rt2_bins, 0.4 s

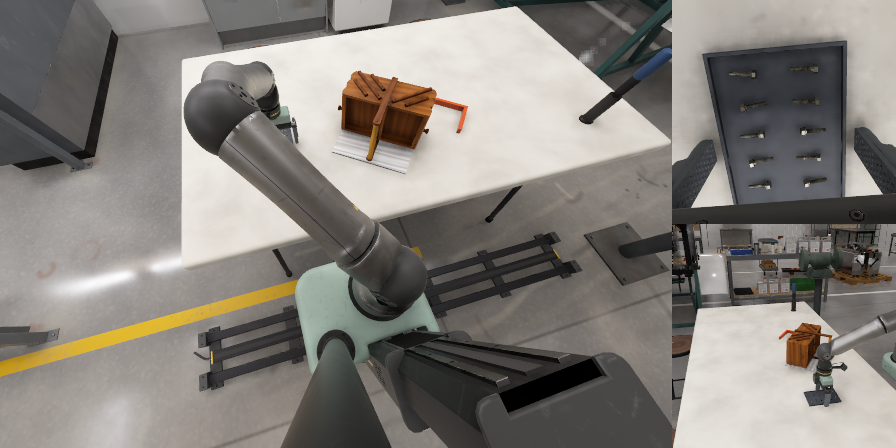R 607 164 13, 0 0 -100, 5 100 0, 110. Base. Camera -11 134 621, 39 -11 -91, -28 -96 0

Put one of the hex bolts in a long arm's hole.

0 128 128 128 128 128 128 0 128 128 128
